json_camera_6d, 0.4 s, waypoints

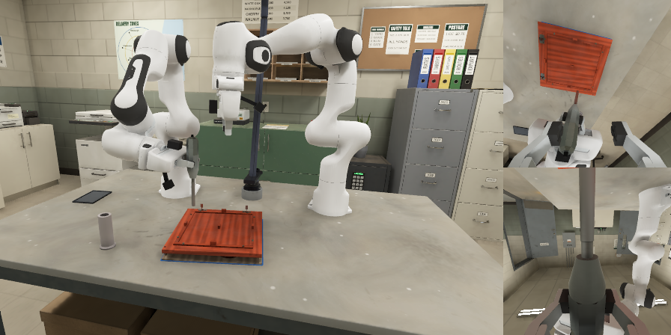R -181 -17 891, 97 23 -7, 13 -25 96, 34. L -72 -112 844, -5 97 25, 17 26 -95, 56. Camera 494, 3 -97 -25
{"right": {"position": [-0.181, -0.017, 0.891], "rotation": [-0.209, 0.939, 0.273, 0.126, -0.251, 0.960], "gripper": 0.034}, "left": {"position": [-0.072, -0.112, 0.844], "rotation": [0.984, 0.000, 0.180, 0.174, 0.259, -0.950], "gripper": 0.056}}

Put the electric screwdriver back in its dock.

{"right": {"position": [-0.333, -0.044, 0.841], "rotation": [-0.191, 0.924, 0.330, 0.457, -0.214, 0.863], "gripper": 0.000}, "left": {"position": [0.083, -0.074, 0.801], "rotation": [0.822, -0.112, 0.559, 0.569, 0.227, -0.791], "gripper": 0.056}}
